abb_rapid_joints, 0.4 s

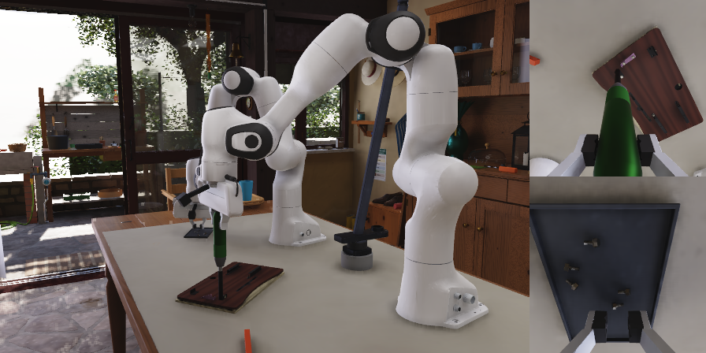R joints -47 18 1 156 -2 6 77, 332 -638 30, 0 0 -100, 86 -51 1, 18. L joints 16 2 16 135 -1 42 36, 494 92 219, 3 -1 -100, 6 -100 1, 33. Camera 863 1145 487, -42 -90 -14, -90 43 -1
T_ROB_R: MoveAbsJ [-46.9,17.9,0.7,155.8,-2.3,6.3,76.9], vmax, fine, tool0;
T_ROB_R: g_MoveTo 17.7;
T_ROB_L: MoveAbsJ [15.6,2.0,16.2,134.8,-1.5,41.8,36.5], vmax, fine, tool0;
T_ROB_L: g_MoveTo 32.8;

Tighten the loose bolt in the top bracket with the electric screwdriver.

T_ROB_L: MoveAbsJ [15.5,1.9,16.2,134.9,-1.1,41.6,36.2], vmax, fine, tool0;
T_ROB_L: g_MoveTo 0.0;
